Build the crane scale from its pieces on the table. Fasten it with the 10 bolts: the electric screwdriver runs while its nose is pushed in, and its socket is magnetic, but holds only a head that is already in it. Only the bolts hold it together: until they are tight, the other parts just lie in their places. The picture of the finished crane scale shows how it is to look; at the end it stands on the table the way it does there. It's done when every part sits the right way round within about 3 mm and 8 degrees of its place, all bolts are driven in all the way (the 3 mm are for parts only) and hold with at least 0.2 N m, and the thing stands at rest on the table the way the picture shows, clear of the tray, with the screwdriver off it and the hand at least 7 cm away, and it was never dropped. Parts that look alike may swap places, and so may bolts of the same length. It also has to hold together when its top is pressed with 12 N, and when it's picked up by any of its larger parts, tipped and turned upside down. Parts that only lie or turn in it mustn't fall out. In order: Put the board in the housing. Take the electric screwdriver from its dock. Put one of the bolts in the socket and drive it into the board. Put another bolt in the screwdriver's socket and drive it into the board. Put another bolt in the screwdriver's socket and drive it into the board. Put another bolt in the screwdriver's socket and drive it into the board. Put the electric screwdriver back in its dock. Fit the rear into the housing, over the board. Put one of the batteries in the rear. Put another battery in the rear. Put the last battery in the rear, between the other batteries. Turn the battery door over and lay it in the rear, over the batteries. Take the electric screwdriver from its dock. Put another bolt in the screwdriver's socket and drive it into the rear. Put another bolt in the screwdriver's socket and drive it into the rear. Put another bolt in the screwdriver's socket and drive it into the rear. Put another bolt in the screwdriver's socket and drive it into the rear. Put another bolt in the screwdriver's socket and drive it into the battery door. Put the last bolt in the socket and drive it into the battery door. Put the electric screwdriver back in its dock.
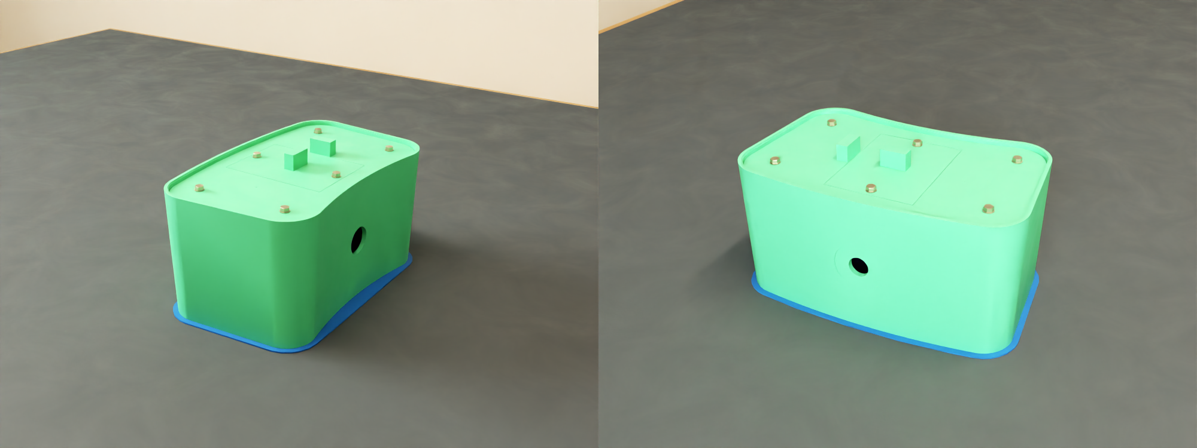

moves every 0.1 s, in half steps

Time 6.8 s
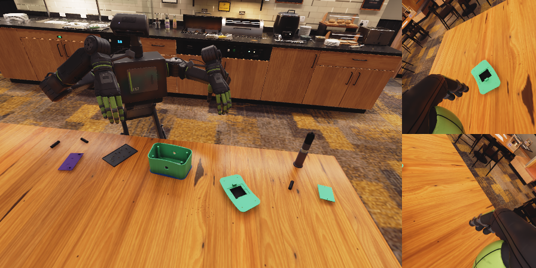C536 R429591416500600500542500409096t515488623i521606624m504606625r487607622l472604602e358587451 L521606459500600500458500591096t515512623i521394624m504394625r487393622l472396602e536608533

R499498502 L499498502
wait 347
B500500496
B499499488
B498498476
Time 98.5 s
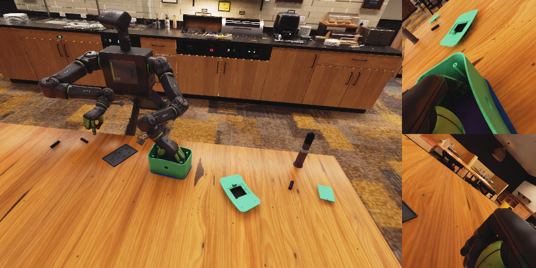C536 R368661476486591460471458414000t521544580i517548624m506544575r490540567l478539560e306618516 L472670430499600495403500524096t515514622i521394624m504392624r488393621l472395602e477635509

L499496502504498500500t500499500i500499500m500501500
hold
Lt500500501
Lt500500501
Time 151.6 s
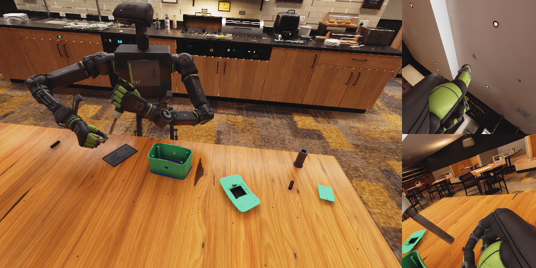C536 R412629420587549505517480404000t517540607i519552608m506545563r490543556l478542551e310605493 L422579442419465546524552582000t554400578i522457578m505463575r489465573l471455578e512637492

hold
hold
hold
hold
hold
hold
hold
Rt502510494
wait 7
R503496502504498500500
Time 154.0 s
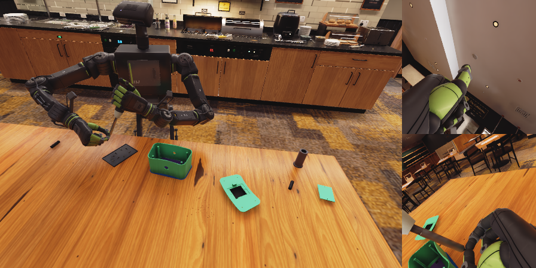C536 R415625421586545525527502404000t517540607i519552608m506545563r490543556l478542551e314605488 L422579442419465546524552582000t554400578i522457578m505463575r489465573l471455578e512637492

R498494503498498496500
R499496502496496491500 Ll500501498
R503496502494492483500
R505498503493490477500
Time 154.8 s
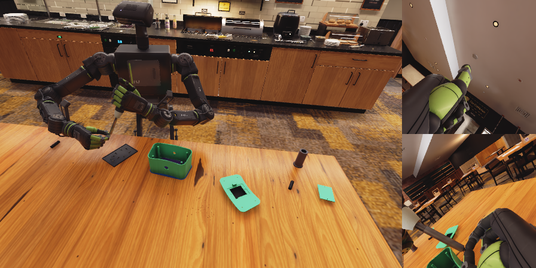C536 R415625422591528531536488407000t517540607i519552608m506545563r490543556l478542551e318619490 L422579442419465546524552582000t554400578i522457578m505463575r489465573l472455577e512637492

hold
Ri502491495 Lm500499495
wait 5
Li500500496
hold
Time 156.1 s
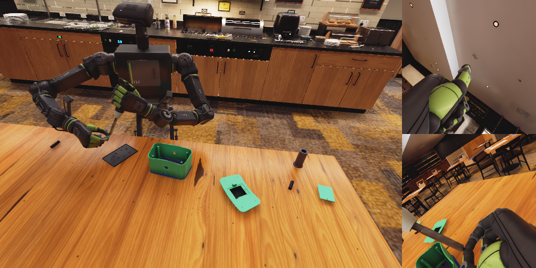C536 R414625422587541527530498405000t518539607i519551608m506545563r490543556l478542551e315611489 L422579442419465546524552582000t554400578i522457577m505463574r489465573l472455577e512637492

R502494501505510519500e492450490
R502492501
R501494505
R499494506
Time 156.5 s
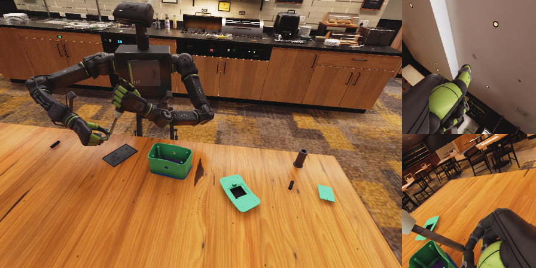C536 R414625422586545525527501404000t518539607i519551608m506545563r490543556l478542551e313605488 L422579442419465547524552582000t554400578i522457577m505463574r489465573l472455577e512637492

R497494505499498497500
R498496503497496494500
R503498502495492485500
R506498501493490480500
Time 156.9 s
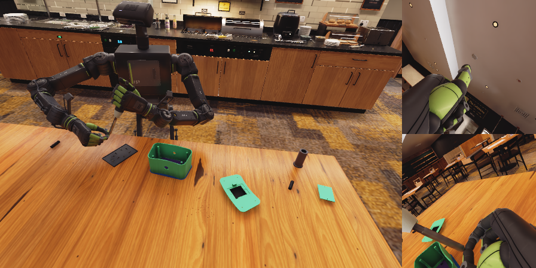C536 R414624422588539527531496405000t518539607i519551608m506545563r490543556l478542551e314608489 L422579442419464547524553582000t554400578i522457577m505463574r489465573l472455577e512637492

R506498501493490477500
R506498501494488478500
R503498502502482489500t501510493i502492495
R503496502510478503500
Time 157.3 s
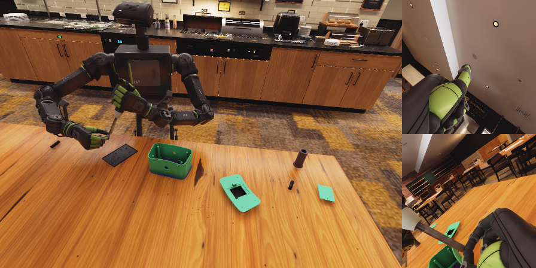C536 R414624422588529537541492409000t518539607i519551608m506545563r490543556l478542551e318618489 L422579442419465547524552582000t554400578i522457577m505463574r489465573l472455577e512637492

R503496499513476510500
R502496501511480509500
R502496504499500502500
R501496505490520494500
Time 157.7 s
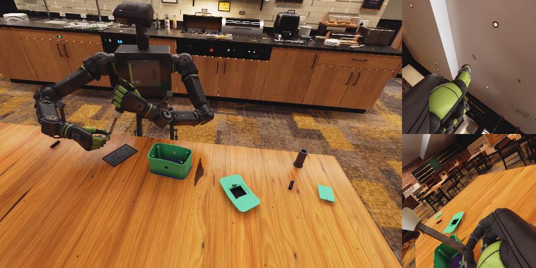C536 R415624422585530544547496412000t518539607i519551608m506545563r490543556l478542551e321616484 L422579442419464547524552582000t554400578i522457577m505463574r489465573l472455577e512637492

R499496506488524493500
R500496504490520494500e481500521
R501498503491518495500
R502498504491520495500
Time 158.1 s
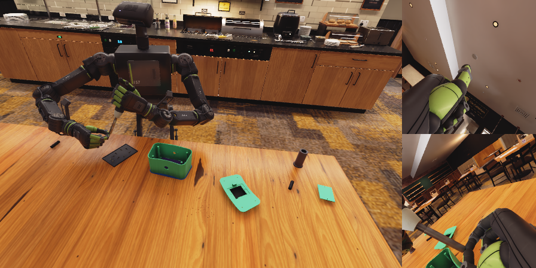C536 R414624422591529529534489407000t518539607i519551608m506545563r490543556l478542551e316617490 L422579442419465547524553582000t554400578i522457577m505463574r489465573l472455577e512637492

R501498505488524493500
R501498505488524493500
R501498503498504499500
R502498501509484505500
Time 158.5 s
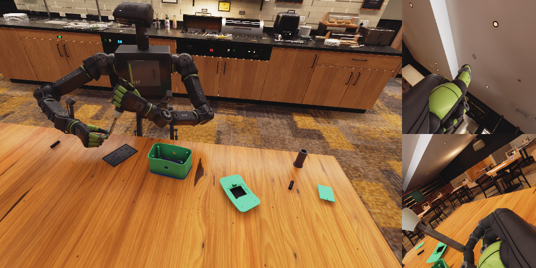C536 R415624422595527517522482404000t518539607i519551608m506545563r490543556l478542551e314619494 L422579443419465547524552582000t554400578i522457577m505463574r489466573l472456577e512637492

R503498499509484505500
hold
R500496504499498502500
R500496504
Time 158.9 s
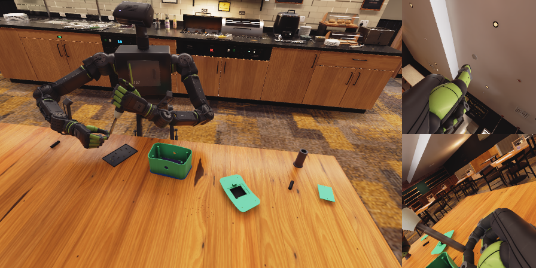C536 R414624422593529524529486405000t518539607i519551608m506545563r490543556l478542551e315618492 L422579442419464547524552582000t554400578i522457577m505463574r489466573l472456577e512637492

hold
hold
hold
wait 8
Rt501508494i501494496
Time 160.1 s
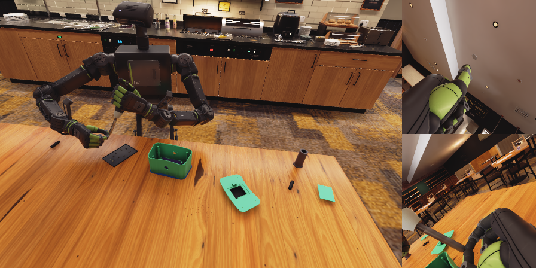C536 R415624422593529524529486405000t518539607i519551608m506545563r490543556l478542551e315618492 L422579442419464547524552582000t554400578i522457577m505463574r489466573l472456577e512637492

Rt501507495i501496497
R501500503t501506496i501497498
R499502502t500505497i500498499m500500501
R496506500t500504497m500500502r500500501l500499501
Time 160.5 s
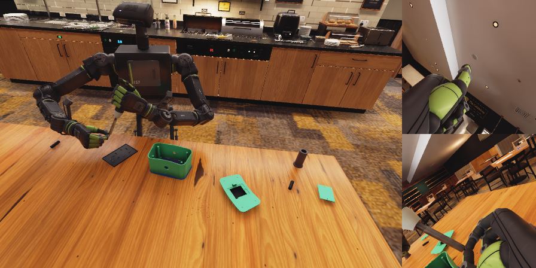C536 R414625422593529524529486405000t518539607i519552608m506545563r490543556l478542551e315618492 L422579442419464547524552582000t554400578i522457577m505463574r489466573l472456577e512637492

R495512497m500499503r500500502l501499502
R495512497t500503498i500498499r500499502l501499503
R497506501t500501500i500498499m500499503r500499502
Rm500500503r500499502l500499502
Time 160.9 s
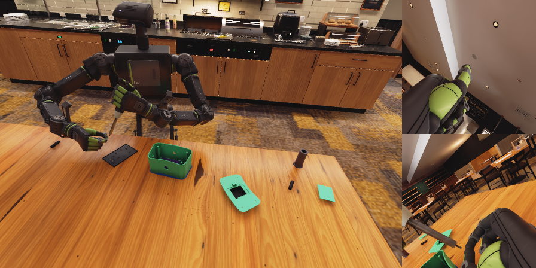C536 R413627421593529524529486405000t517541605i519551608m506544566r490542559l479541554e316620492 L422579442419465547524552582000t554400578i522457577m505463574r489466573l472456577e512637492

Rr500500502
Rm500500502l500499502
Rr500500501
R503498502r500499501
Rm500500501
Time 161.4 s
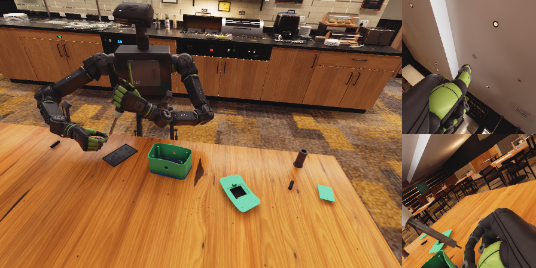C536 R413627421593529524529486405000t517541606i519551608m507543568r490541561l479540556e316620492 L422579442419465547524552582000t554400578i522457577m505463574r489466573l472456577e512637492

hold
Rr500500501
Rm500500501
hold
Rt500501500
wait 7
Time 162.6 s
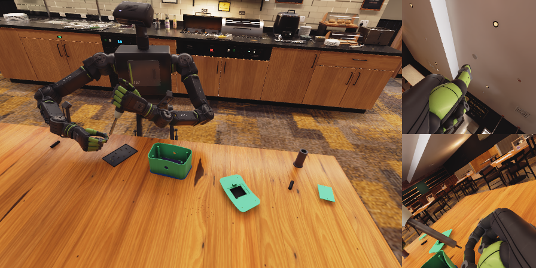C536 R413627421593529524529486405000t517541606i519551608m507543570r490541562l479540556e316620492 L422579442419465547524552582000t554400578i522457577m505463574r489466573l472456577e512637492

hold
hold
hold
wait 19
Lr500500496
